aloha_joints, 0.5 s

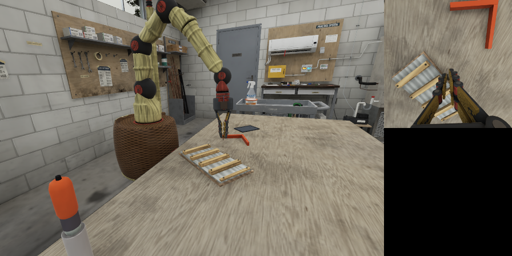R joints -2 1 38 105 -11 33 78, 502 -14 852, 6 -10 -99, 93 38 2, 6. Torso joints 142. Base. Camera 712 -817 1141, -41 86 -29, 91 42 -3
[-0.027, 0.023, 0.670, 1.830, -0.185, 0.571, 1.364, 0.04, 0.142, 0.000, 0.000, 0.000]

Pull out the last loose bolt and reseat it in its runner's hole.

[-0.127, -0.096, 0.824, 1.880, -0.814, 0.557, 2.014, 0.03, 0.127, 0.000, 0.000, 0.000]
